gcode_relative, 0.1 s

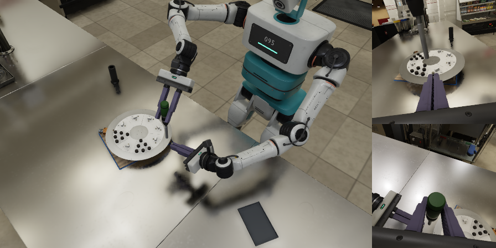R 661 -41 293, 65 27 -71, 38 -92 0, 30. L 631 -17 110, 16 -92 -35, -99 -17 0, 2. Base. Camera 1029 515 1025, -43 -49 -76, -77 64 1

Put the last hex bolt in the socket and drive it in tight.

T1 G91 G1 X-3.3 Y4.8 Z-3.8 A0.0 B0.0 C0.0 S0.3
T2 G91 G1 X0.0 Y0.0 Z0.0 A0.0 B0.0 C0.0 S0.4
